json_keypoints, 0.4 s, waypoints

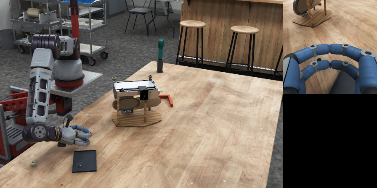R 674 -409 62, 41 83 -38, 89 -45 0, 0, tips 18 -6 129, 18 6 129, -18 9 131, -18 -9 131. Base. Camera 1390 -1491 825, -36 84 -40, 91 41 2
{"arm": {"points": [624.1, -507.6, 107.9, 664.7, -404.1, 61.7, 682.6, -413.1, 61.8], "thumb": [18.5, -5.9, 129.0], "index": [18.4, 5.5, 128.6], "middle": [-18.4, 8.7, 130.7], "ring": [-18.4, -8.8, 131.0]}, "base": [0.0, 0.0, 0.000]}

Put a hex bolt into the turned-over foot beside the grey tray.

{"arm": {"points": [587.6, -479.2, 91.0, 654.3, -381.7, 67.8, 669.8, -394.3, 67.8], "thumb": [18.5, -2.1, 126.9], "index": [18.4, -1.3, 124.8], "middle": [-18.4, -1.3, 124.7], "ring": [-18.4, 1.5, 124.8]}, "base": [0.0, 0.2, 0.000]}
